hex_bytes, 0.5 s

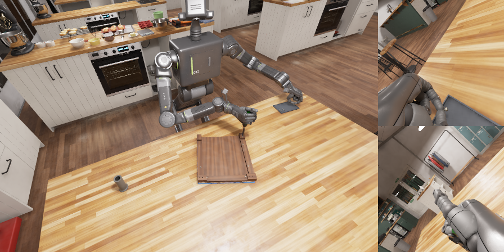R 323 630 737, 100 1 4, 4 1 -100, 0, tips 65 95 80, 22 44 73, 5 43 74, -12 42 73, -29 46 75. L 680 824 1030, 10 99 -3, -97 11 23, 0, tips 18 -40 106, 19 -53 107, 6 -45 65, -10 -42 58, -22 -41 52. Base. Camera 850, -5 69 72, 100 7 0

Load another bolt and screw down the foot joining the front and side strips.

8608077F47F28077FDFFF80080080080080080080080080080080080080080080083781C7B27D0828819FFF8008008008008008008008008007FF8007F3800800800800800800
